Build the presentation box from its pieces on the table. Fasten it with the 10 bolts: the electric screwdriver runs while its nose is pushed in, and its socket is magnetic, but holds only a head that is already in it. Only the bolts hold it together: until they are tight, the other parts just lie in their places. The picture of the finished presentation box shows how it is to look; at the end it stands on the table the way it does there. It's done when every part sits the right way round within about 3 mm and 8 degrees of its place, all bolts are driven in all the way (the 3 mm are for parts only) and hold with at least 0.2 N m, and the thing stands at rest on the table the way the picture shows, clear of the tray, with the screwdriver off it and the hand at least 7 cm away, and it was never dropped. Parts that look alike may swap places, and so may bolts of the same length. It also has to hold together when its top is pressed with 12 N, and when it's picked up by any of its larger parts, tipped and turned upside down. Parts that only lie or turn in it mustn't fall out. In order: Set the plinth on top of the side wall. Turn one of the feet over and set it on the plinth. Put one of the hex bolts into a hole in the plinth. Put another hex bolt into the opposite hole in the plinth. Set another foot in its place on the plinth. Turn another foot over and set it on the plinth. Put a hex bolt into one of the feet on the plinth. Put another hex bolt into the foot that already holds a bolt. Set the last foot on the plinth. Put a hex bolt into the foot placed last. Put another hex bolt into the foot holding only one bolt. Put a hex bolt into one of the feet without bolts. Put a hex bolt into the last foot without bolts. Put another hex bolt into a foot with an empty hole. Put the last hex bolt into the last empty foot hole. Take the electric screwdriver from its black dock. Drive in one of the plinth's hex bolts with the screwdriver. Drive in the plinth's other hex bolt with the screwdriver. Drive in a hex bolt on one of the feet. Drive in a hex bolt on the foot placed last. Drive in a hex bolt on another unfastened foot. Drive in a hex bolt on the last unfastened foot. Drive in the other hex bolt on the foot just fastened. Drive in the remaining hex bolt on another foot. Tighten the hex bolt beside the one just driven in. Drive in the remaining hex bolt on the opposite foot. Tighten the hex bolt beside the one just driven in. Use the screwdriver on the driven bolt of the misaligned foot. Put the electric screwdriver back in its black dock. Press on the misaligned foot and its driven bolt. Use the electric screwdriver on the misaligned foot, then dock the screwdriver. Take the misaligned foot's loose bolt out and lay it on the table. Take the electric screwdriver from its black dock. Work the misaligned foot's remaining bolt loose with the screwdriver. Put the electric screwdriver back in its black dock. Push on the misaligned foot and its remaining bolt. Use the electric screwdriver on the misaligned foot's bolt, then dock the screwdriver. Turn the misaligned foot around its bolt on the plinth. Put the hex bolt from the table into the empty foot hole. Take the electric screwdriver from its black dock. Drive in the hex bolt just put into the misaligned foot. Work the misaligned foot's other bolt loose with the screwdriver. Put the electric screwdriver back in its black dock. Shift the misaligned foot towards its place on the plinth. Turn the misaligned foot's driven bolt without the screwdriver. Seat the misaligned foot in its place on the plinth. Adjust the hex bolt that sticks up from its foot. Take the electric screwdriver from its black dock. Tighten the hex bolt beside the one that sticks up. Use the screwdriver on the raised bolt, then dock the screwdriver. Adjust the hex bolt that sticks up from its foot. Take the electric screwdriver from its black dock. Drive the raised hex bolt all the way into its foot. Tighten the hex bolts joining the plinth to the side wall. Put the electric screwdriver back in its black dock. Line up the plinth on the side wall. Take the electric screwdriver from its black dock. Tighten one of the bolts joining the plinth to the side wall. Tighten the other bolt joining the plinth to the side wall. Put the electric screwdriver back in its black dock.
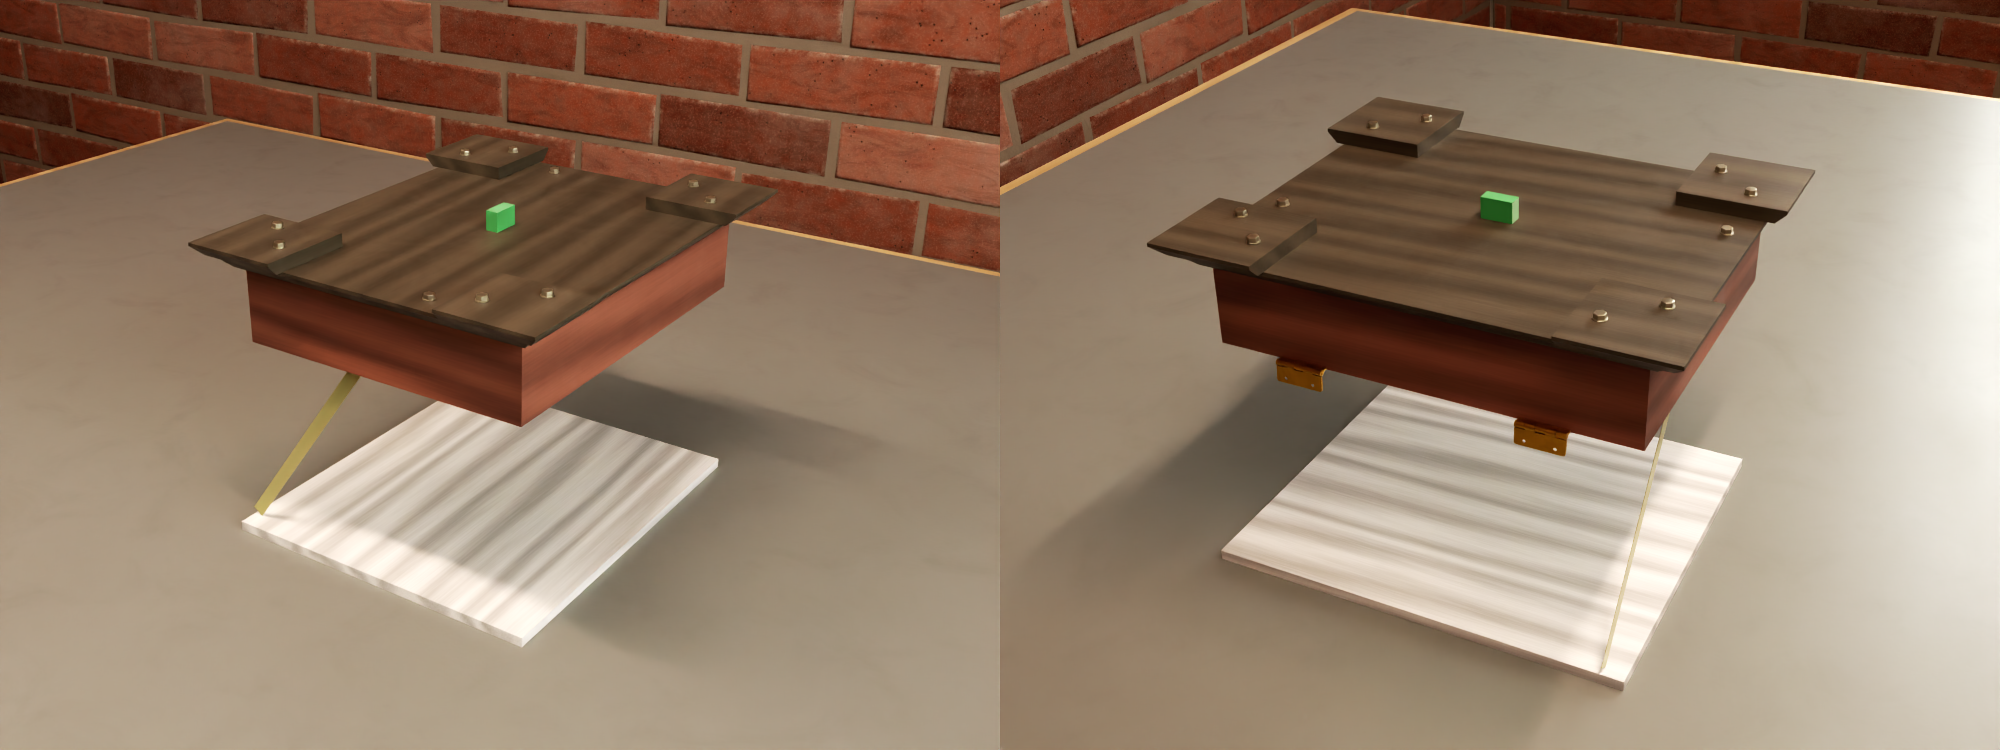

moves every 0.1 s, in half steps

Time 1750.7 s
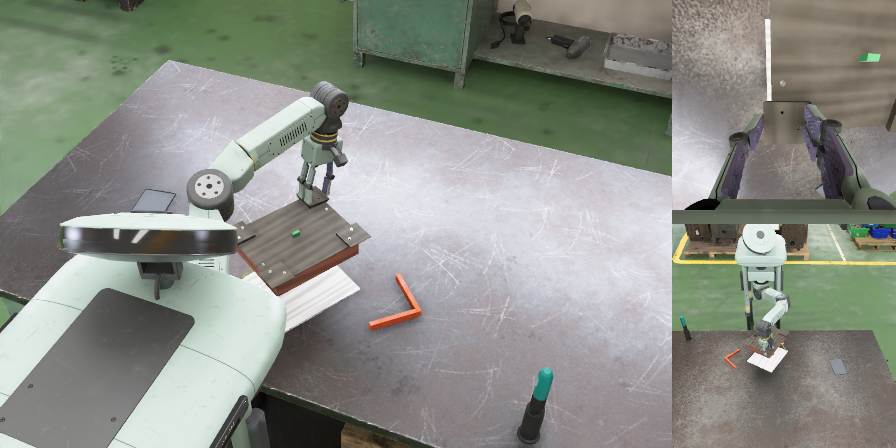C544 R482805602486598485422479441050e430761546

hold
hold
hold
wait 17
R500500500500498500519
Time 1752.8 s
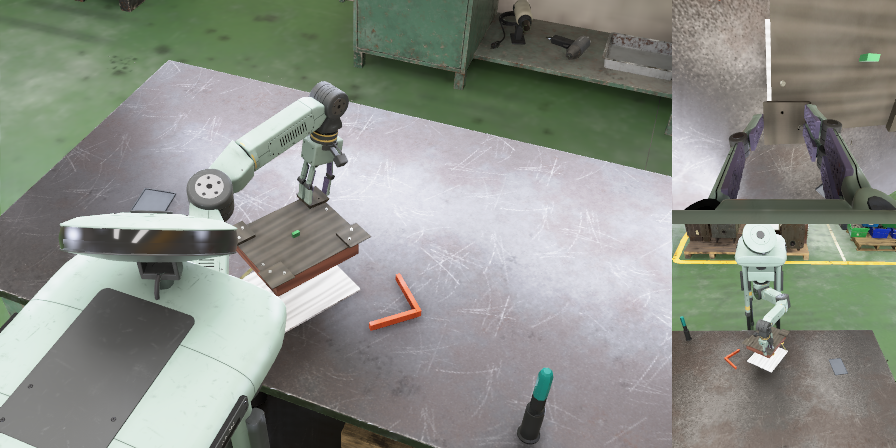C544 R482805602486598485422479441051e430761546

hold
hold
hold
hold
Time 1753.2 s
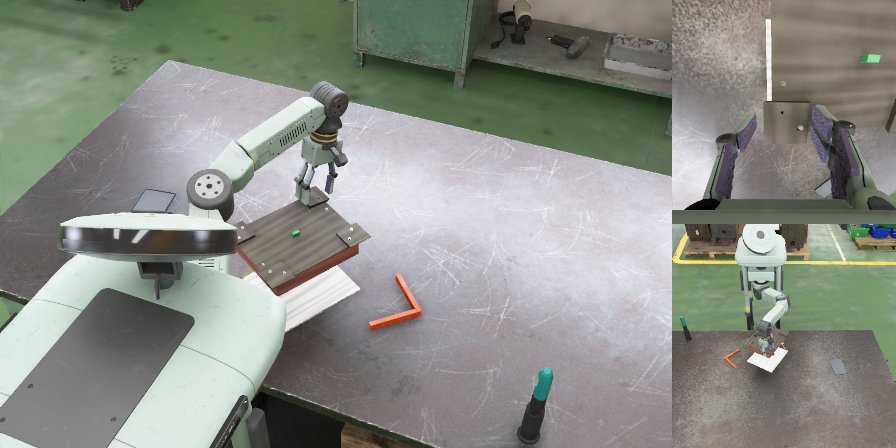C544 R482805602486598485423479440069e430761546

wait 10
R502498502
R502492502
R502488502
R500486500502500500500
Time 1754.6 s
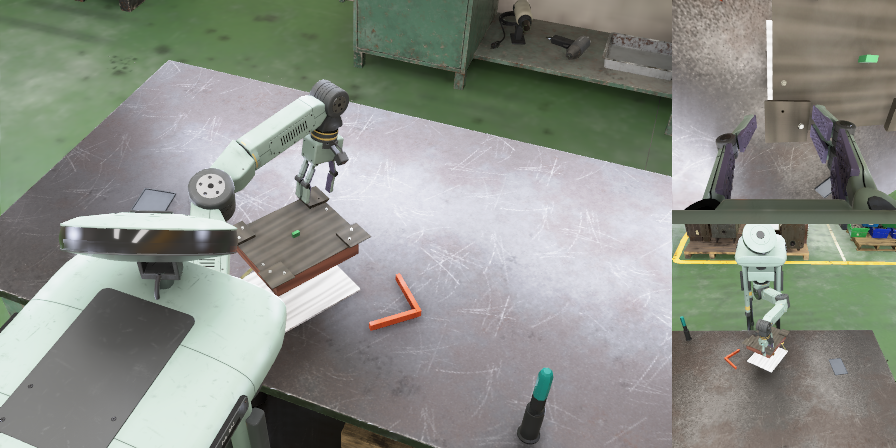C544 R482804602486598485423479440069e431760546

R498486500504500497500
R496486501509500492500
R494490499512500488500
R489492498514500485500
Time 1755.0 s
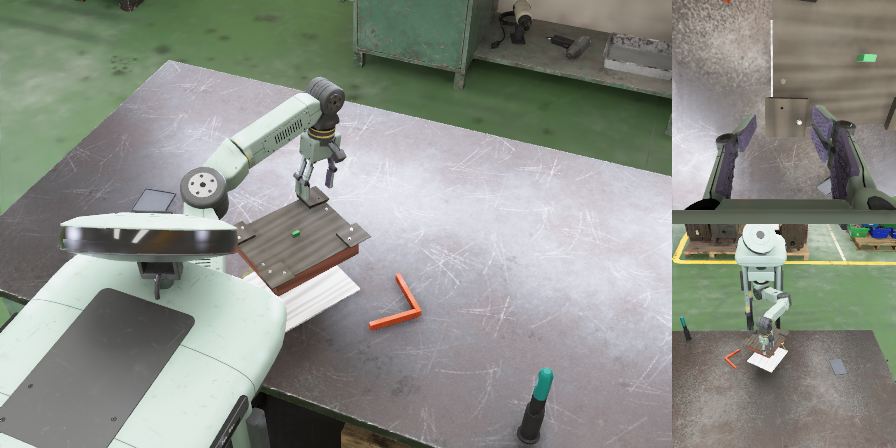C544 R482801602490599490422486439069e426759545

R489492498516500485500
R492494499512500488500
R494496499509500490500
hold
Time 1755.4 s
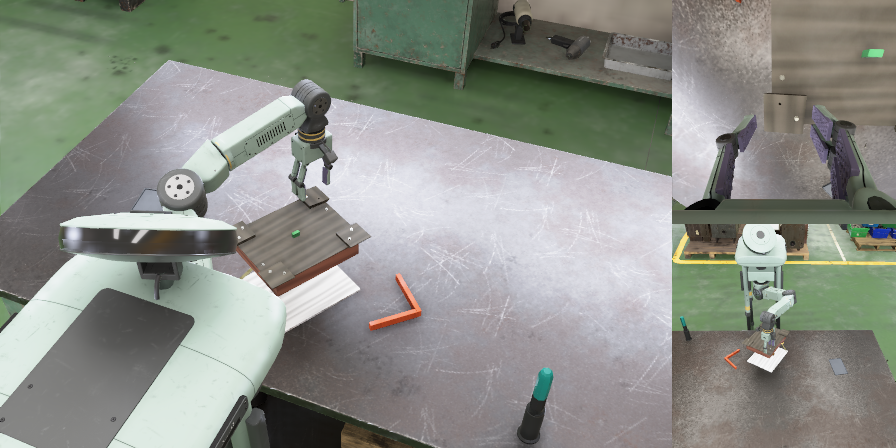C544 R480800602499600499421499438069e416758543

R498500500502500498500
hold
hold
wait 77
R500500500500498500500
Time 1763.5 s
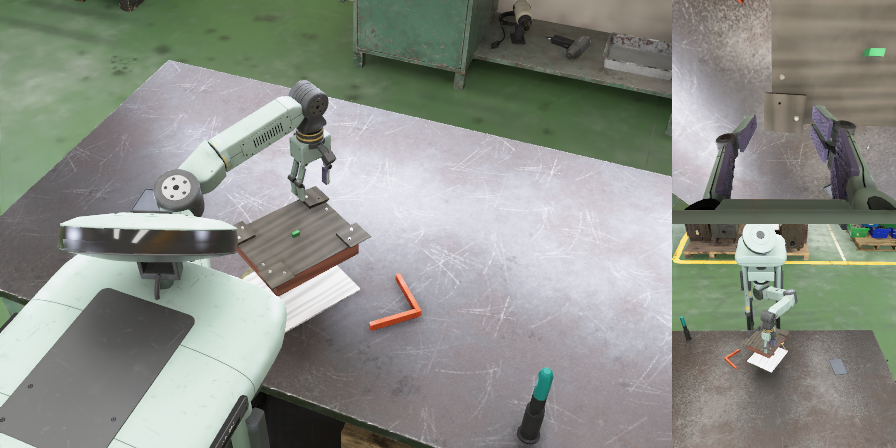C544 R480800602500600500421500438069e415758542

R494496499500494500500
R486494498500488500460
R469492497500476500460
R453494498500462500460
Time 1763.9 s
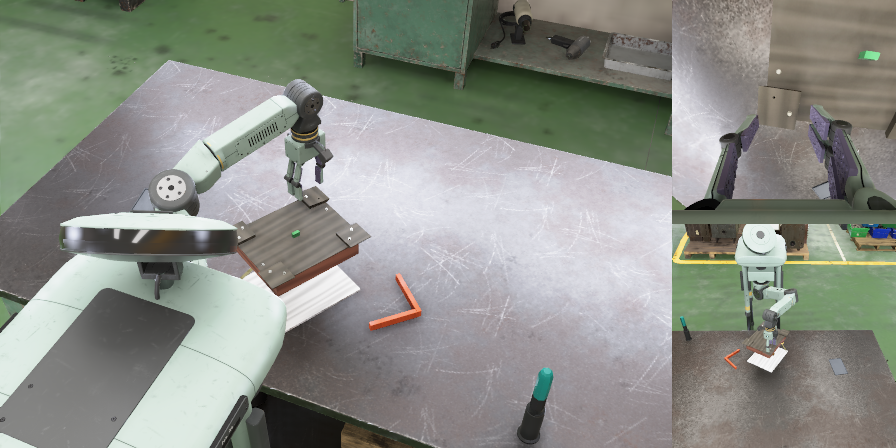C544 R476799602500600500430500429060e412757541

R437496497500448500460
R428498494500438500460
R422500493500434500466
R420500493500430500500
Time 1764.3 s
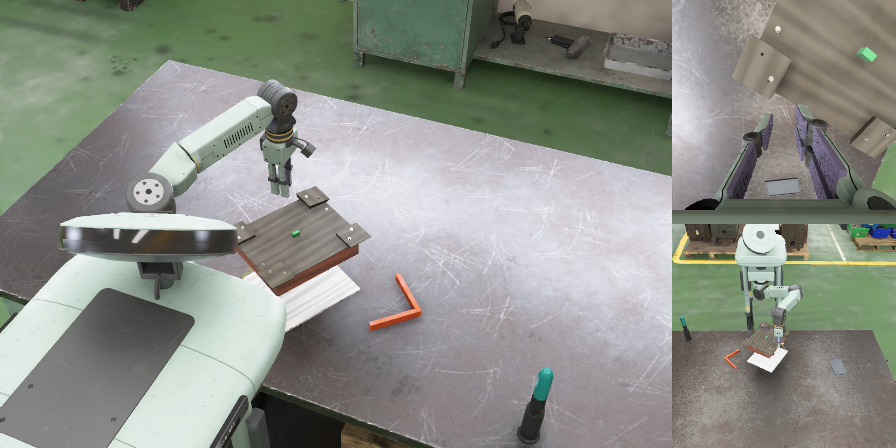C544 R461799601500600500467500406024e402755536

R420500493500432500500
R420498493498432500500
R420498495498432500500
R418500496500430500500
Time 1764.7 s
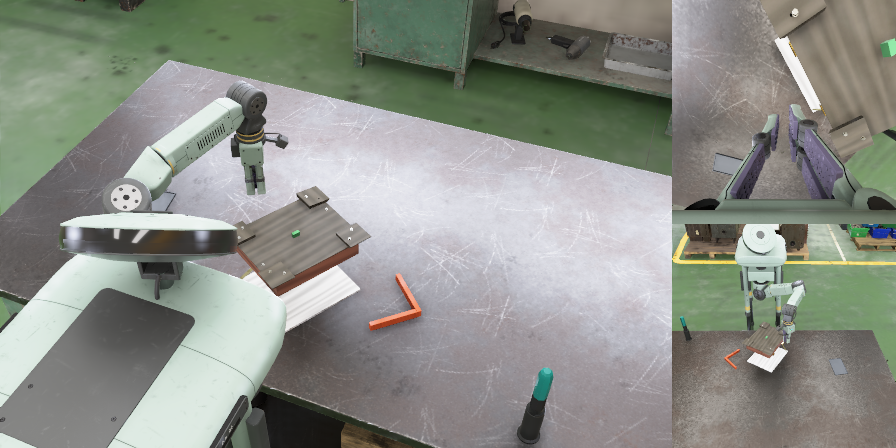C544 R444799600500600500516500401012e392752529

R424506497500432500500
R426514496500432500500e459512475
R430528496500432500500
R434540495500432500500
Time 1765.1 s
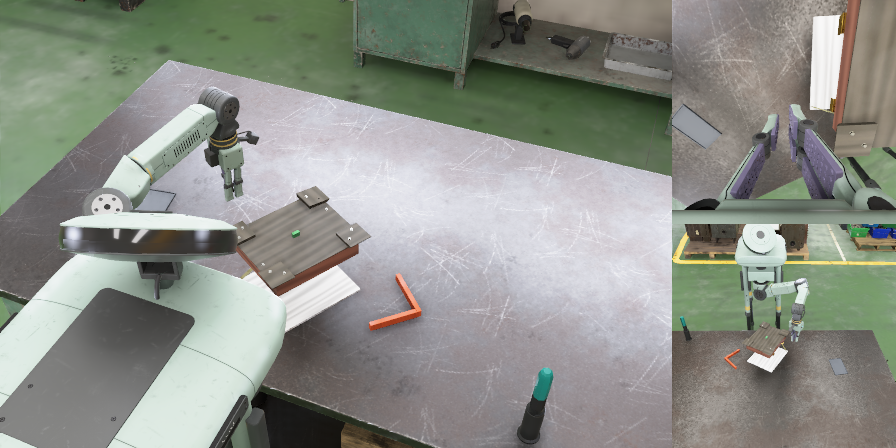C544 R429803599501600500560500420012e383754523

R438546496498432500500
R440552496498432500500
R443554498500432500500
R442556496500432500500
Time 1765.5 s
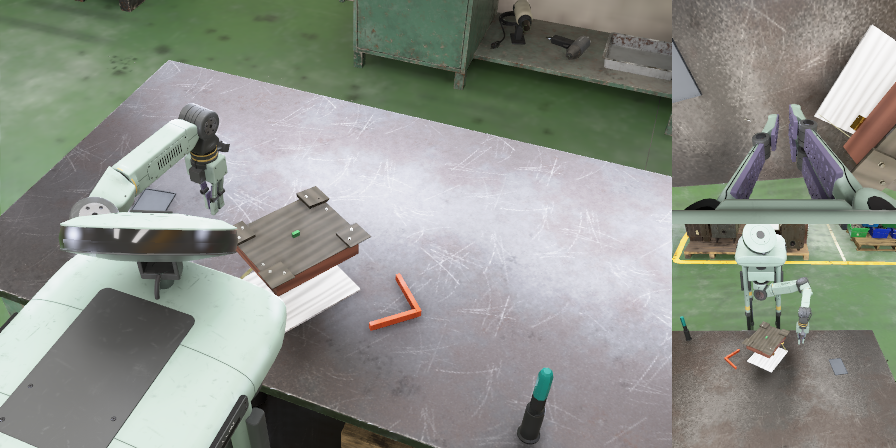C544 R417813599501600500591499458012e377756519

R444556495500432500500
R442556496500432500500
R442556496500432502500
R442554494500432502500
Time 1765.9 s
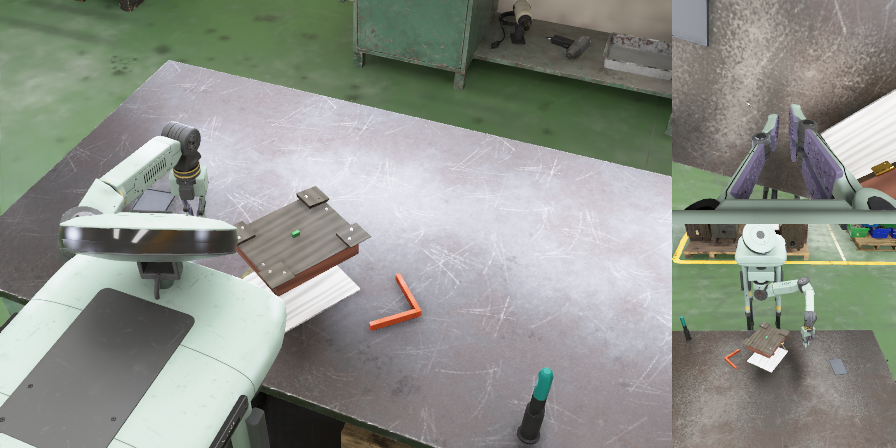C544 R405825598500600499600500505012e372759515

R442554496500432500500
R440556496500432500500
R442556496500432500500
R442556496500432500500
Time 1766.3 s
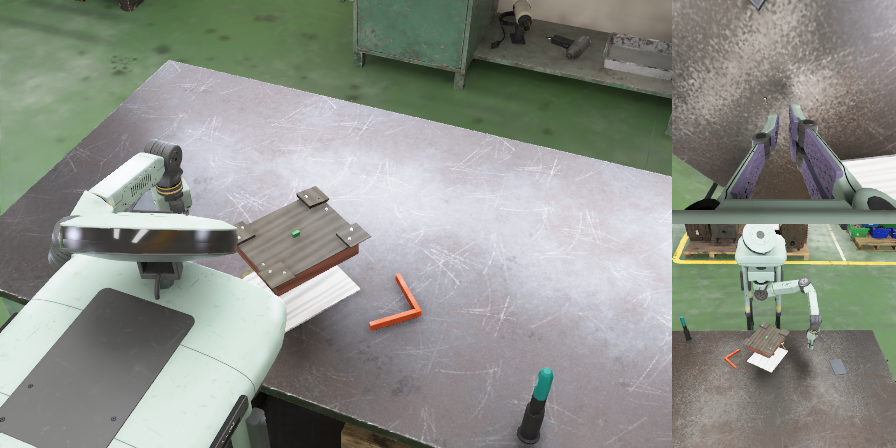C544 R395835597501600499588500547012e368762512

R449550497502440500500
R457546497502450502500
R469538497500464502500
R479532497500476500500
